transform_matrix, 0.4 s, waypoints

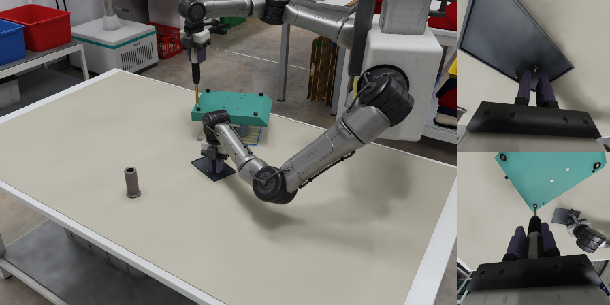R 635 -176 336, -4 -11 -99, -92 38 0, 28. L 522 49 29, 1 7 -100, -99 15 1, 14. Base. Camera 228 1299 899, 17 -83 -53, -98 -19 -1
right matrix: -0.379 -0.925 -0.041 0.635 -0.918 0.381 -0.105 -0.176 0.113 -0.002 -0.994 0.336; gripper: 0.028
left matrix: -0.154 -0.988 0.006 0.522 -0.986 0.154 0.069 0.049 -0.069 0.005 -0.998 0.029; gripper: 0.014
base: 0.000 0.000 0.000

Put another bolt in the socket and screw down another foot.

right matrix: -0.380 -0.924 -0.042 0.634 -0.918 0.382 -0.103 -0.180 0.111 -0.001 -0.994 0.324; gripper: 0.000
left matrix: -0.150 -0.989 0.006 0.522 -0.987 0.150 0.065 0.050 -0.065 0.004 -0.998 0.018; gripper: 0.017
